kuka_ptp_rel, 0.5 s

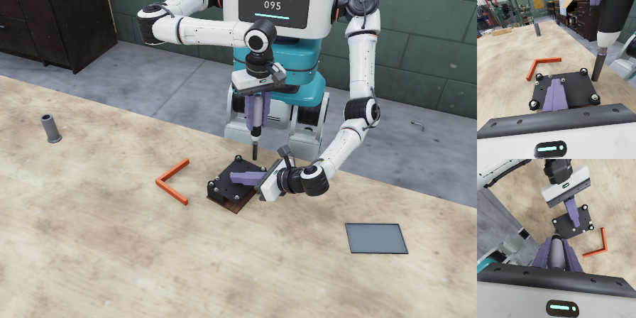R joints 93 7 -84 91 -86 98 46, 405 28 215, -1 -2 -100, 62 -78 1, 30. L joints 40 13 -33 59 -87 87 -89, 483 -8 67, -24 -86 -45, -96 27 -1, 0. Torso joints 357. Base. Camera 1271 244 918, -70 -22 -68, -29 96 -1

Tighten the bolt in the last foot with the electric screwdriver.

R: PTP_REL {A1 0.26, A2 -2.82, A3 -0.13, A4 -3.12, A5 -0.09, A6 -0.08, A7 -0.29}
R: GRIP(0.4)
